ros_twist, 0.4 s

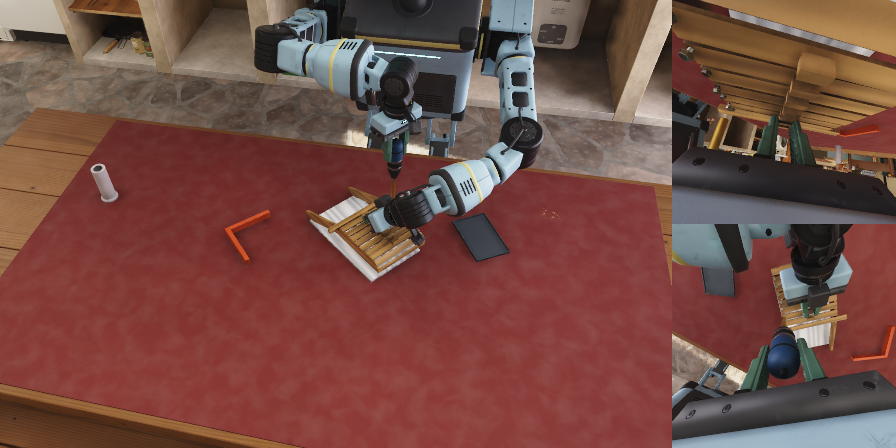R 455 17 277, 0 0 -100, 76 -65 0, 36. L 512 -28 102, -45 -55 -70, 77 -64 1, 17. Base. Camera 1561 153 1241, -65 -17 -74, -22 97 -3

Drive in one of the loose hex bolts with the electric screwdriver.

right_twist: {linear: {x: 0.002, y: -0.001, z: -0.011}, angular: {x: 0.00, y: 0.00, z: 0.00}}
right_gripper: {position: 0.026}
left_twist: {linear: {x: 0.000, y: 0.000, z: 0.000}, angular: {x: 0.00, y: 0.00, z: 0.00}}
left_gripper: {position: 0.010}
cmd_vel: {linear: {x: 0.000, y: 0.000}, angular: {z: 0.000}}
